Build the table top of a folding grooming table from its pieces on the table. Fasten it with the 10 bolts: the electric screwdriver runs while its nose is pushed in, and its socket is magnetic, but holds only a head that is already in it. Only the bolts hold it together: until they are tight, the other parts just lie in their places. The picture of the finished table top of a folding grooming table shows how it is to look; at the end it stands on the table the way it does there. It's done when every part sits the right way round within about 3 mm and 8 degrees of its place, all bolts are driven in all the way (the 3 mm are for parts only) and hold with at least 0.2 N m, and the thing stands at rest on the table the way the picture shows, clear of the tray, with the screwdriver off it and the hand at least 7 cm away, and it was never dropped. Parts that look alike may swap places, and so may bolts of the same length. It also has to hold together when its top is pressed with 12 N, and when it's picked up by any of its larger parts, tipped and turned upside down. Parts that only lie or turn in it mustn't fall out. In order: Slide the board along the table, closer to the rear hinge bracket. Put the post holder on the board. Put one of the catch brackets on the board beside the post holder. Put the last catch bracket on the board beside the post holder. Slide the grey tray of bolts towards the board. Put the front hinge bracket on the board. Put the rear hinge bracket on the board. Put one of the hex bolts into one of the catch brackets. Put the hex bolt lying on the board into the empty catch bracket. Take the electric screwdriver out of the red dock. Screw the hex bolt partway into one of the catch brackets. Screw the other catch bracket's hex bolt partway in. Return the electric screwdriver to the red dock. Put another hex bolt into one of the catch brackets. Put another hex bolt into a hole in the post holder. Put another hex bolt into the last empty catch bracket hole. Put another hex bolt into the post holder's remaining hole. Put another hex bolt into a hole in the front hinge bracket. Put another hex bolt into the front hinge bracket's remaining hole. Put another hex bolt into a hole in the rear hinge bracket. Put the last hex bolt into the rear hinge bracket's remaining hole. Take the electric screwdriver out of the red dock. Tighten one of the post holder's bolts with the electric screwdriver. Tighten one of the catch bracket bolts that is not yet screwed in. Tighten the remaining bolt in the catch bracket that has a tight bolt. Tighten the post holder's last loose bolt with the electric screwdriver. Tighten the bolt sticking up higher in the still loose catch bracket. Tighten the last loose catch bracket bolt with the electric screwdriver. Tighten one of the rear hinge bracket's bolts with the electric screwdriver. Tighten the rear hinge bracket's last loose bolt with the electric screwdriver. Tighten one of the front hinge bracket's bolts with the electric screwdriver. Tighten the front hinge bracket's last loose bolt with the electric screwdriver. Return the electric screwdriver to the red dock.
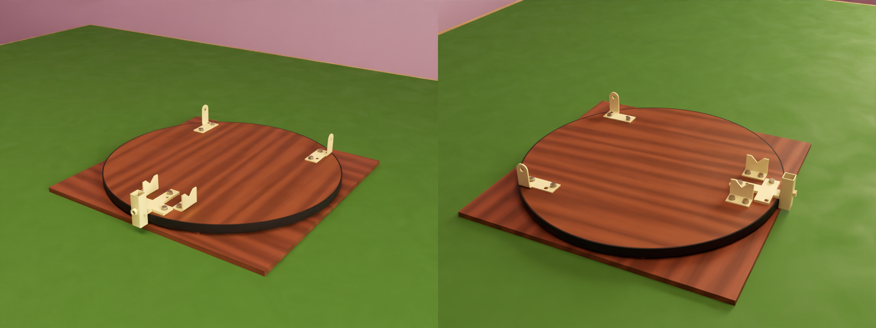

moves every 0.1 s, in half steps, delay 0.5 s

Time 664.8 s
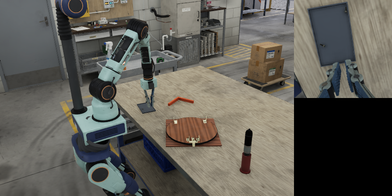C524 R492702673501600501589498546013e484566615

R485500509500472500500
R492498503
hold
R500500500
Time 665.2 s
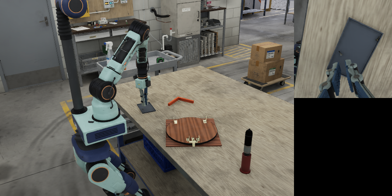C524 R483702679501600501549499587014e485569617

hold
hold
hold
hold
